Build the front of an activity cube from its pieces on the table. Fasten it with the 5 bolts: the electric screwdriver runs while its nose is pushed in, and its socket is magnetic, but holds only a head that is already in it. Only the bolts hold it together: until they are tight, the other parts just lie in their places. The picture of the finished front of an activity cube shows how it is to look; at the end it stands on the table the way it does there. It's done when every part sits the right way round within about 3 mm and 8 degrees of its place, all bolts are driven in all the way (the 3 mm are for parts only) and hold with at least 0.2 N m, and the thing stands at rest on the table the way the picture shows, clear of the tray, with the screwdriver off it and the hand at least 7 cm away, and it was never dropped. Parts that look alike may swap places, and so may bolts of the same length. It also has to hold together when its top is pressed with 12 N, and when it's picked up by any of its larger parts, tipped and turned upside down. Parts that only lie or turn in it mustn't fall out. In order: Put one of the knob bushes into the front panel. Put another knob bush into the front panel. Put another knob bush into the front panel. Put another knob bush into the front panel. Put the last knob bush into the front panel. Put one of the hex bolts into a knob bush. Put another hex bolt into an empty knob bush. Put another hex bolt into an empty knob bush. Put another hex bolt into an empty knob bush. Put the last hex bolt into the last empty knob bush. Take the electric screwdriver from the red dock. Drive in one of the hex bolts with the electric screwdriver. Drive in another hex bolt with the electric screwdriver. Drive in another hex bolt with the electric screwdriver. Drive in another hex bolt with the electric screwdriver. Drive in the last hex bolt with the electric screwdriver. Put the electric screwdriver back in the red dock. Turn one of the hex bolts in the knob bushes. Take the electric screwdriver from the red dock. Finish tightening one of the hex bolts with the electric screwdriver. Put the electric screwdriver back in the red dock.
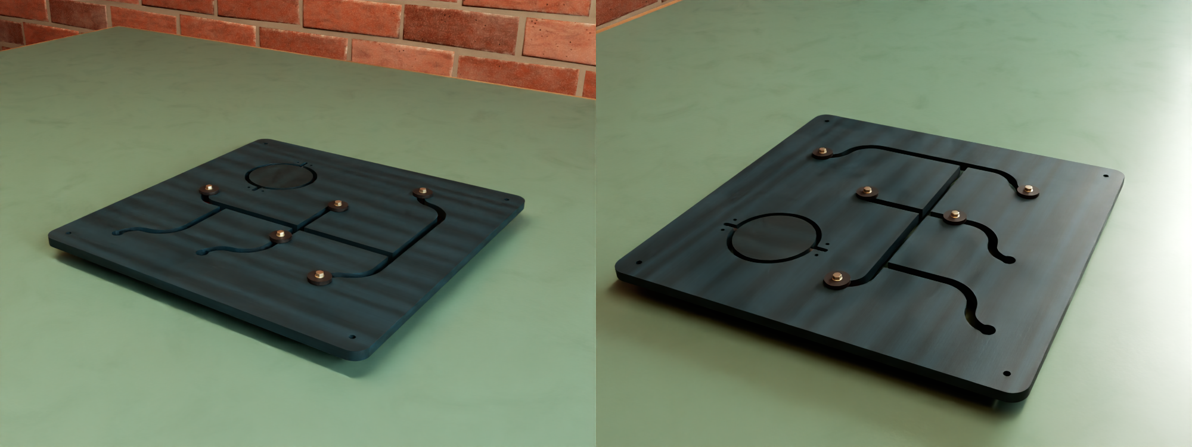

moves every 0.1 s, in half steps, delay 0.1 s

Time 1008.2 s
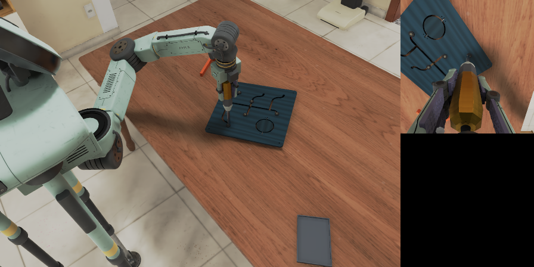C549 R498704468497599510415503447033e418670487

hold
hold
hold
R502510498
hold
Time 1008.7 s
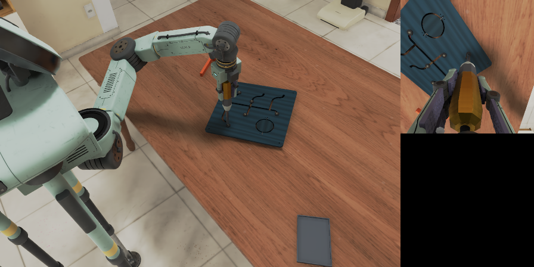C549 R498704468496599512416503446033e418670486

hold
hold
R503512503
R506506501
R506504499
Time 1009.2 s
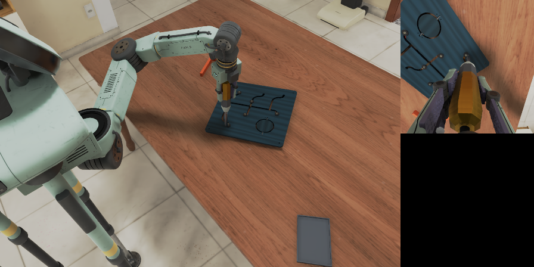C549 R497705468492599510416499446033e419670486

R504502499
R504506499
hold
R506506499
R506506499
